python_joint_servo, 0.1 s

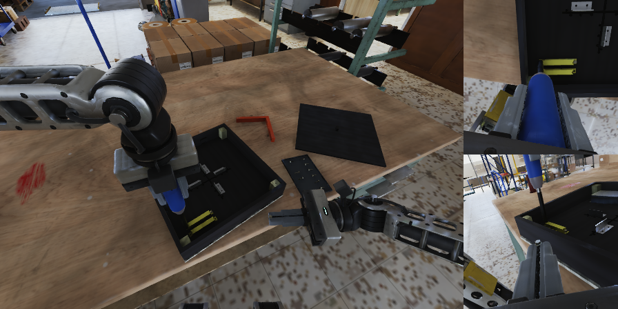R joints 20 61 -62 105 -23 47 -120, 301 -99 842, 0 99 -11, 100 0 0, 2. L joints 88 39 -88 129 -90 93 -69, 309 107 940, -1 1 -100, 33 -94 -1, 31. Torso joints 393. Base. Head -1 48. Camera 118 -1 1265, 67 -1 -75, -1 -100 0
right.servo_j([0.341, 1.073, -1.084, 1.839, -0.410, 0.819, -2.097])
right.gripper.move(0.002)
left.servo_j([1.536, 0.675, -1.528, 2.258, -1.574, 1.615, -1.211])
left.gripper.move(0.031)
torso.move(0.393)
base.move(0.000, 0.000, 0.000)
head.move(-0.014, 0.842)

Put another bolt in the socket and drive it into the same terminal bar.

right.servo_j([0.344, 1.072, -1.087, 1.839, -0.411, 0.819, -2.091])
right.gripper.move(0.000)
left.servo_j([1.527, 0.680, -1.534, 2.262, -1.590, 1.601, -1.213])
left.gripper.move(0.000)
